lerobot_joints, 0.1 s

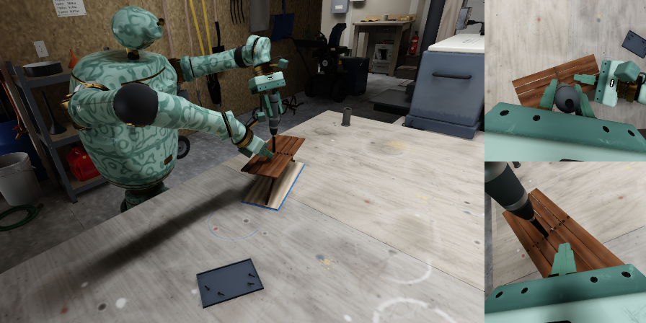R joints 118 27 -124 107 59 -28 -114, 573 -12 147, 47 55 -69, 77 -64 1, 0. L joints 109 26 -80 93 115 -97 58, 580 48 279, 32 -26 -91, -64 -77 0, 31. Torso joints 245. Base. Camera 782 -847 601, -30 82 -48, 95 31 -6
{"right_j1.pos": 117.9, "right_j2.pos": 27.0, "right_j3.pos": -123.8, "right_j4.pos": 106.6, "right_j5.pos": 59.4, "right_j6.pos": -27.7, "right_j7.pos": -114.2, "right_grip.pos": 0, "left_j1.pos": 109.2, "left_j2.pos": 25.9, "left_j3.pos": -80.5, "left_j4.pos": 93.0, "left_j5.pos": 115.1, "left_j6.pos": -97.1, "left_j7.pos": 57.9, "left_grip.pos": 28, "t1.pos": 245.1, "forward.pos": 0.0, "left.pos": 0.0, "turn_left.pos": 0.0}

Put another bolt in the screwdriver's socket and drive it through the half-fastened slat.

{"right_j1.pos": 118.0, "right_j2.pos": 27.0, "right_j3.pos": -123.8, "right_j4.pos": 106.5, "right_j5.pos": 59.5, "right_j6.pos": -27.6, "right_j7.pos": -114.3, "right_grip.pos": 0, "left_j1.pos": 108.8, "left_j2.pos": 25.8, "left_j3.pos": -80.6, "left_j4.pos": 92.9, "left_j5.pos": 114.9, "left_j6.pos": -96.9, "left_j7.pos": 57.8, "left_grip.pos": 0, "t1.pos": 244.9, "forward.pos": 0.0, "left.pos": 0.0, "turn_left.pos": 0.0}
